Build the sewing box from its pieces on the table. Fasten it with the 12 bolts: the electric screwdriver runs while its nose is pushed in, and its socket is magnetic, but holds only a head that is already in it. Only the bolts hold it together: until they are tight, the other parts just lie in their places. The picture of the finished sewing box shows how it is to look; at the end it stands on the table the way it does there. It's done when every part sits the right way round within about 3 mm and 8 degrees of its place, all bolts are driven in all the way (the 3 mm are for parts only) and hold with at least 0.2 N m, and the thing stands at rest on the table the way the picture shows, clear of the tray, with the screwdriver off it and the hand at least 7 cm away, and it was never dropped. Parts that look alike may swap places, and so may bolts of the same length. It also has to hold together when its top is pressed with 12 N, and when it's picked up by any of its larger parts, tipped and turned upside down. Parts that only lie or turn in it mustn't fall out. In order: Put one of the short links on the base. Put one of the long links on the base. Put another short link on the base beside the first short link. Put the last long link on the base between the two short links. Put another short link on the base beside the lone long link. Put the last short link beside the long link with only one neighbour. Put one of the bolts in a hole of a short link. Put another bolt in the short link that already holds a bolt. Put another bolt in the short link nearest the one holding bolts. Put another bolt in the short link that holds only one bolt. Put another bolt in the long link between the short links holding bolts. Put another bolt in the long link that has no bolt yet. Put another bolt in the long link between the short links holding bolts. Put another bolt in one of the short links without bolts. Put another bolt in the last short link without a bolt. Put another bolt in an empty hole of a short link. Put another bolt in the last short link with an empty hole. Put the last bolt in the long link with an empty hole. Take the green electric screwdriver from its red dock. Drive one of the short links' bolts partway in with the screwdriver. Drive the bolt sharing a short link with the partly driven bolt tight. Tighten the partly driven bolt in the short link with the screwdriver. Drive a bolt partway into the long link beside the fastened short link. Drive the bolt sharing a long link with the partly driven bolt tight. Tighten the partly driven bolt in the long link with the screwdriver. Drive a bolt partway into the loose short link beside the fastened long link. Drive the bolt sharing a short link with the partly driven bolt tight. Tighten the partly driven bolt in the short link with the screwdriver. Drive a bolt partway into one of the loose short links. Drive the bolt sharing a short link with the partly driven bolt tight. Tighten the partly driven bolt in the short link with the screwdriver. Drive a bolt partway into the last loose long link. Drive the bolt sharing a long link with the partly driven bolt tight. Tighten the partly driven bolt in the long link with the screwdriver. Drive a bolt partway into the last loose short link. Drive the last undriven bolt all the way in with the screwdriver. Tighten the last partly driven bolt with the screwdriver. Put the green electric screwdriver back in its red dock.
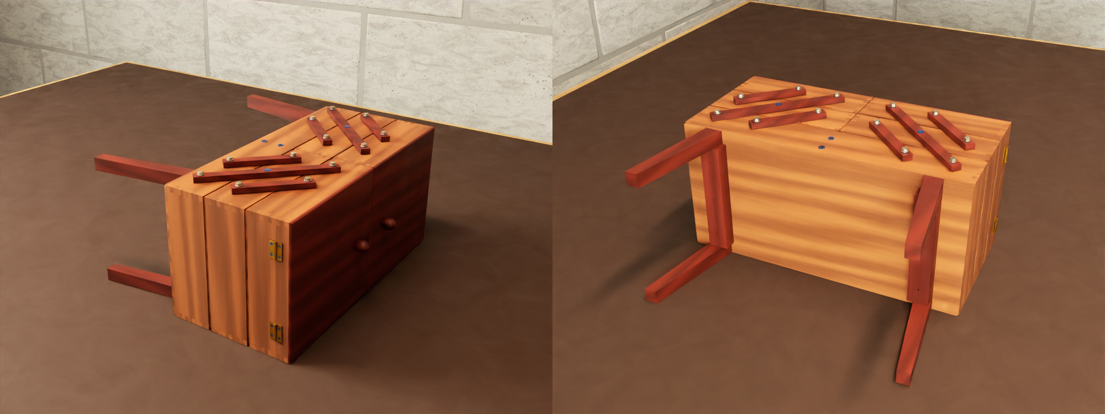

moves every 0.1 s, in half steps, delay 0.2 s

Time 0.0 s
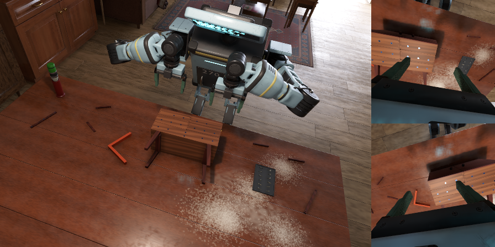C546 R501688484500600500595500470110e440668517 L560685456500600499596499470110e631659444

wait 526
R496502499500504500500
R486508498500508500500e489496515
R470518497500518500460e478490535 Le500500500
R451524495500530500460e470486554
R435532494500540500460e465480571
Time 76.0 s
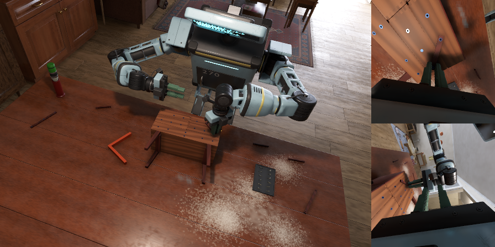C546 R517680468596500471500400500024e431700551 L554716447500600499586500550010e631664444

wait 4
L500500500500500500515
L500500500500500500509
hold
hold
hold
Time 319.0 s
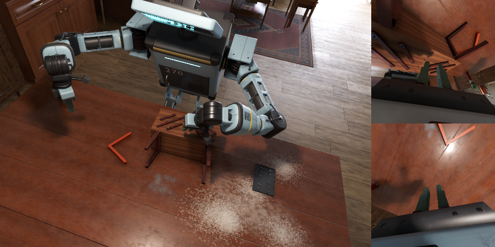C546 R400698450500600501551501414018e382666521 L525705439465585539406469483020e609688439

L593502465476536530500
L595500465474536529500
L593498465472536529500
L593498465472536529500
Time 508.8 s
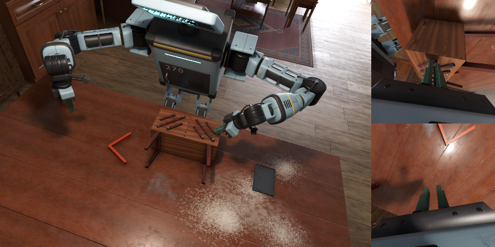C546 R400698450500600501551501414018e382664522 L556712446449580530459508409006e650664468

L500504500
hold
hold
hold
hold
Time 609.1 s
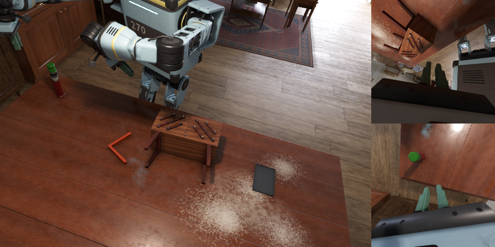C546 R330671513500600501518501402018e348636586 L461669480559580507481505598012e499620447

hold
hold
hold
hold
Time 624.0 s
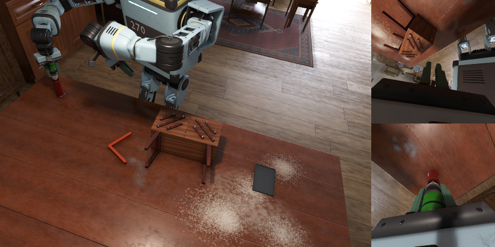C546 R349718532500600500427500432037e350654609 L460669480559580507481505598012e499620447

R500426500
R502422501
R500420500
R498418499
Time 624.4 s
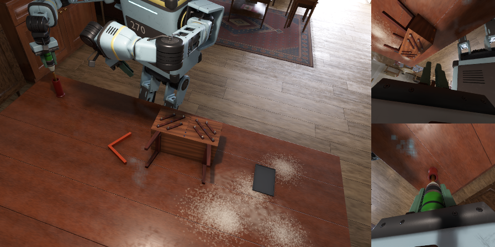C546 R348703532500600500427500432037e349648610 L460669480559580507481505598012e499620447

R496420499
R498430499
R498438499
R501454498
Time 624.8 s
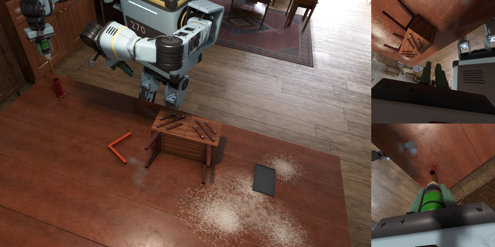C546 R348686532500600500427500432037e348643609 L460669480559580507481505598012e499620447

R503468499
R502484501
hold
hold
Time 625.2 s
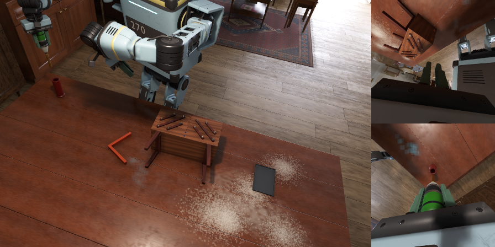C546 R348677532500600500427500432037e347640607 L460669480559580507481505598012e499620447

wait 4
B500501500
B499503500
B498505500
B497508500
B496511500
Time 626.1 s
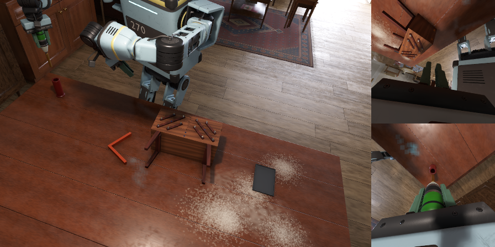C546 R348677532500600500427500432037e348640607 L460669480559580507481505598012e499620447

B495513500
B494515500
B493518500
B493520500
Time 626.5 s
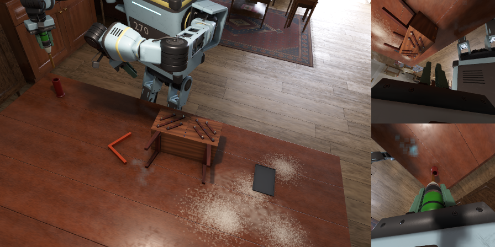C546 R353677531500600500427500432037e352640606 L465669478559580507481505598012e504620446

B492522500
B491524500
B490527500
B490529500
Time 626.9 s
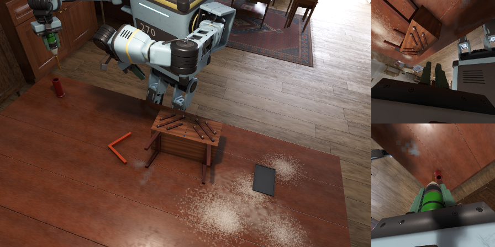C546 R362677528500600500427500432037e361640603 L474669476559580507481505598012e513620443

B489530500
B488531500
B488533500
B488534500
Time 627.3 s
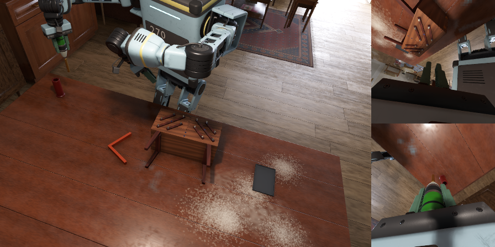C546 R374677524500600500427500432037e373640599 L486669472559580507481505598012e525620439

B487536500
R501498498 B486537500
B486538500
B486538500
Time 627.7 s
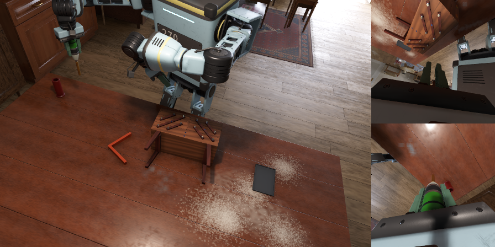C546 R389677520500600500427500432037e389640595 L502669467559580507481505598012e540620434

B485539500
B485540500
B485540500
B486540500
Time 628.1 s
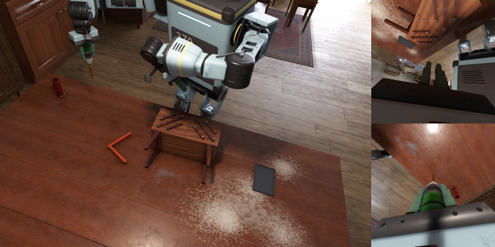C546 R407677515500600500427500432037e406640589 L519669462559580507481505598012e558620429

B486540500
B485540500
B485539500
B486538500
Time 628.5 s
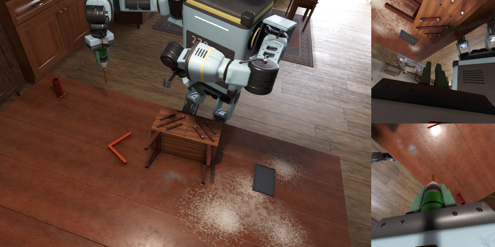C546 R425677509500600500427500432037e424640584 L537669457559580507481505598012e576620424

B486538500
B486537500
B487536500
B487535500
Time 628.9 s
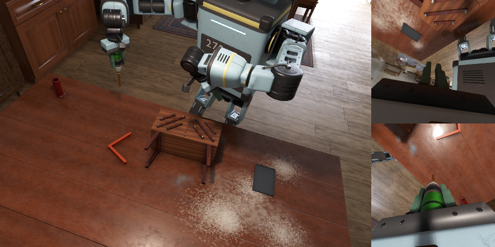C546 R442677504500600500427500432037e441640579 L554669452559580507481505598012e593620419

B487534500
B488532500
B489531500
B490529500
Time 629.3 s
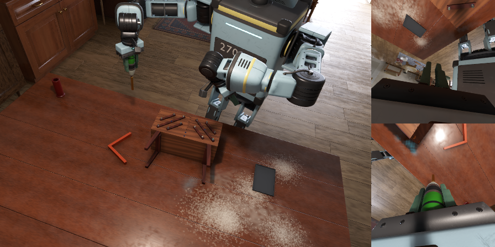C546 R458677499500600500427500432037e457640574 L570669447559580507481505598012e609620414

B490527500
B491525500
B491523500
B492521500
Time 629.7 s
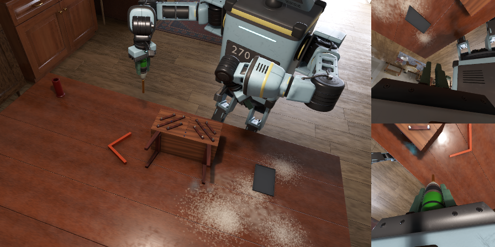C546 R471677495500600500427500432037e470640570 L583669443559580507481505598012e622620410

B493519500
B494516500
B495514500
B496511500
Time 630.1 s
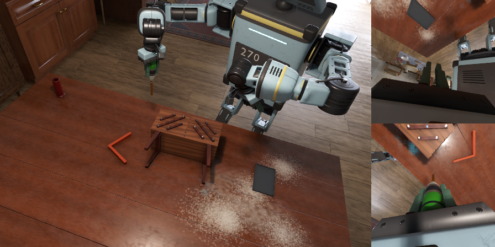C546 R481677492500600500427500432037e480640567 L593669440559580507481505598012e631620407

B497509500
B498506500
B499504500
hold
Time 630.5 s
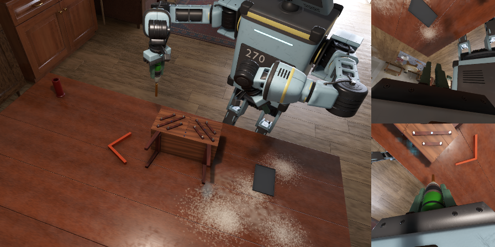C546 R486677491500600500427500432037e485640566 L598669438559580507481505598012e637620406

hold
hold
hold
hold
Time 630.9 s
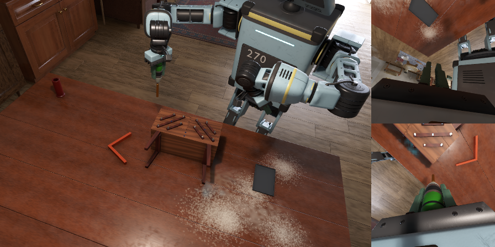C546 R487677490500600500427500432037e486640565 L599669438559580507481505598012e638620405

hold
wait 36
R503498499500502500500 L501500498502502501500
R509498490500508500500 L504502495503506503500e507494498
R519500479500520500500 L506506489506514506500e514486496
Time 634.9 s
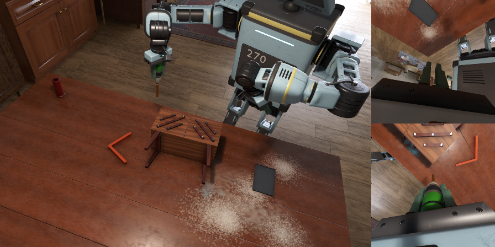C546 R487677490500600500427500432037e486640565 L599669438559580507481505598012e638620405

R533502462500534500500 L509510480511526512500e523476495
R546504447500548500500 L513516473516536516500e535468494
R559504435500560500500e501494431 L519518466521546519500e546460494
R565504428500566500500 L523520461522554522500e555464492
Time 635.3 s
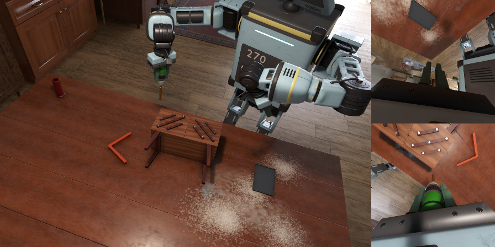C546 R492678485500600500415500447037e485641560 L600671435555583504496498600012e640617405

R568504425500570500500e508488416 L523522459522556524500
R563500426499568502500 L521520460520558523500
R555500438499560502500e515492427 L521522460517560520500e563516486
R545500451500548500500 L521522460513562519500
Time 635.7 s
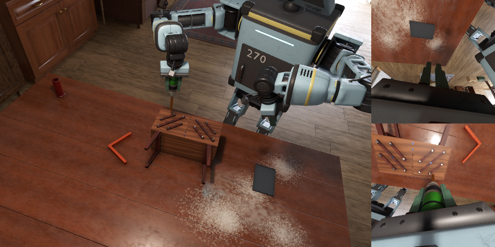C546 R506679469499600500400499495037e487640544 L605675426541591499537484592012e652611402

R529500467500534500500 L523520461511562518500
R516502482500520500500 L523522459509562518500
R507500492 L522522459507564517500
R503498499500502500500 L520522458506564514500
